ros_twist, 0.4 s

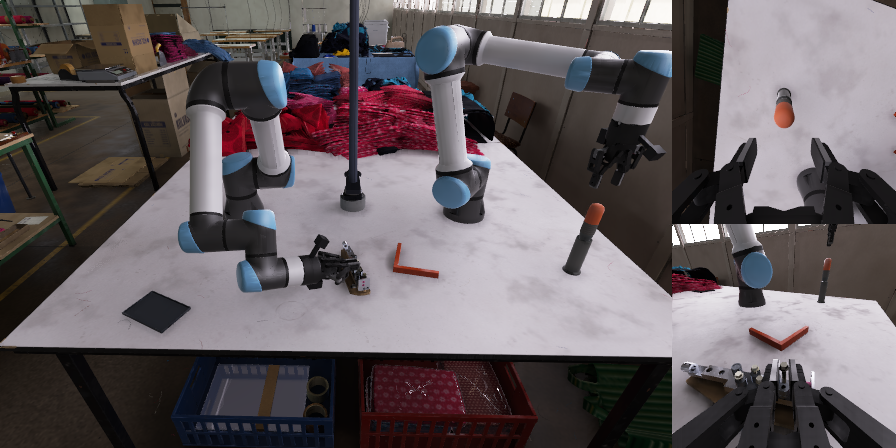R 489 -13 85, -45 87 -21, 89 46 1, 10. L 394 647 295, 0 0 -100, 26 -97 0, 60. Camera 1267 -17 686, -85 -3 -52, -3 100 -1

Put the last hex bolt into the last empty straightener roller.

right_twist: {linear: {x: 0.000, y: 0.000, z: -0.011}, angular: {x: 0.00, y: 0.00, z: 0.00}}
right_gripper: {position: 0.009}
left_twist: {linear: {x: 0.000, y: 0.000, z: 0.000}, angular: {x: 0.00, y: 0.00, z: 0.00}}
left_gripper: {position: 0.060}
